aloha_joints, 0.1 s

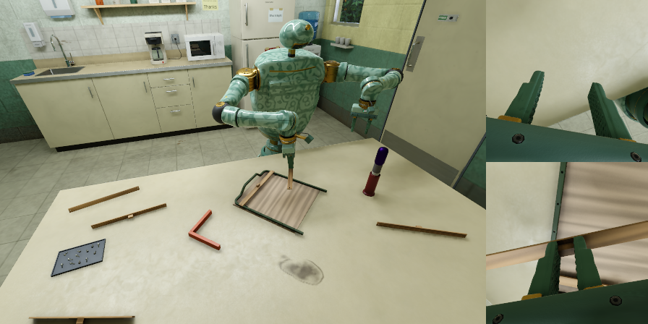R joints 86 39 -77 95 -129 103 -42, 537 -163 118, 1 17 -98, 90 -43 -7, 17. L joints 97 57 -84 122 127 -113 -117, 433 237 172, 1 -1 -100, -64 -77 1, 50. Torso joints 256. Base. Camera 1305 -548 692, -81 18 -55, 24 97 -3
[1.698, 0.996, -1.465, 2.135, 2.221, -1.976, -2.044, 0.46, 1.496, 0.676, -1.348, 1.650, -2.243, 1.797, -0.736, 0.15, 0.256, 0.000, 0.000, 0.000]

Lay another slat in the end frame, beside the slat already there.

[1.705, 0.991, -1.474, 2.141, 2.223, -1.992, -2.035, 0.46, 1.522, 0.737, -1.381, 1.596, -2.276, 1.838, -0.692, 0.10, 0.256, 0.000, 0.000, 0.000]
